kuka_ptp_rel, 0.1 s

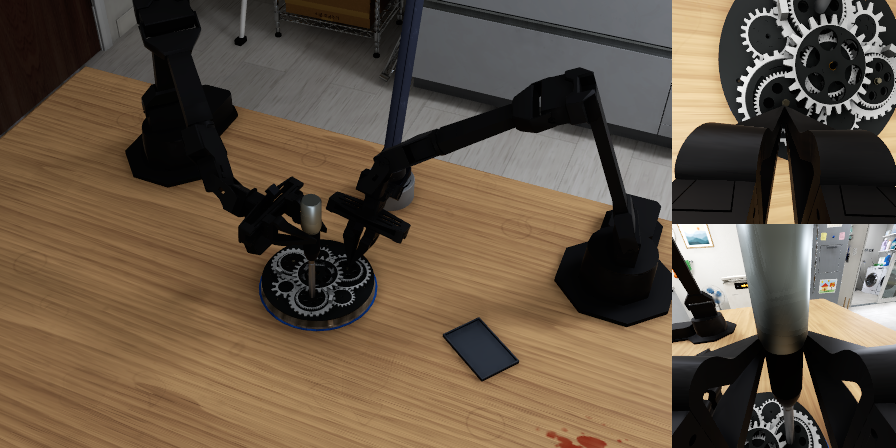R joints 47 16 113 129 45 38, 346 4 192, 16 98 -10, 99 -16 -1, 29. L joints 76 22 99 -25 47 -90, 240 24 44, 37 -16 -92, -4 -99 16, 0. Camera 1323 502 1231, -66 -31 -68, -41 91 -1

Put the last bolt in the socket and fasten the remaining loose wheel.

R: GRIP(18.1)
L: GRIP(0.1)
